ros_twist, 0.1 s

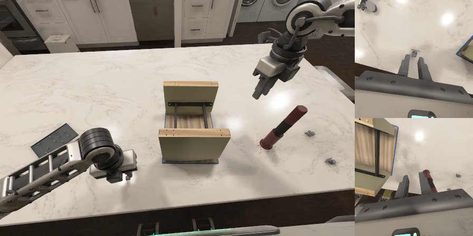R 440 -289 982, 0 1 -100, 43 -90 -1, 26. L 272 156 806, 0 0 -100, 16 -99 0, 22. Base. Head -4 53. Camera 114 -5 1307, 60 -4 -80, -7 -100 0

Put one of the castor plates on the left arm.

right_twist: {linear: {x: -0.013, y: -0.118, z: -0.036}, angular: {x: -0.04, y: 0.00, z: -1.28}}
right_gripper: {position: 0.022}
left_twist: {linear: {x: 0.000, y: 0.000, z: 0.000}, angular: {x: 0.00, y: 0.00, z: 0.00}}
left_gripper: {position: 0.022}
cmd_vel: {linear: {x: 0.000, y: 0.000}, angular: {z: 0.00}}
head: {pan: 0.00, tilt: 0.00}
